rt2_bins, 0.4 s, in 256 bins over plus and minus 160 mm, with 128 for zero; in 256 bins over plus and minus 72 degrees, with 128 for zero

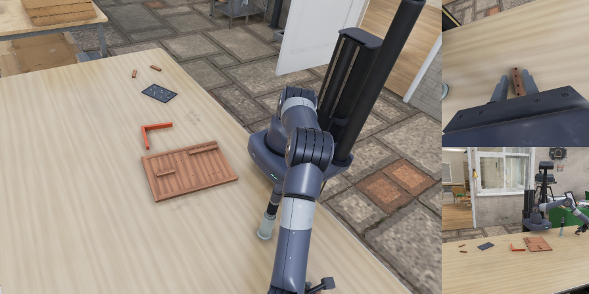R 316 439 794, -71 -4 -71, -6 100 1, 33. Base. Camera 780 566 1641, -44 -59 -68, -84 54 8

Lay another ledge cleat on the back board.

0 128 128 117 128 128 128 255 128 128 128
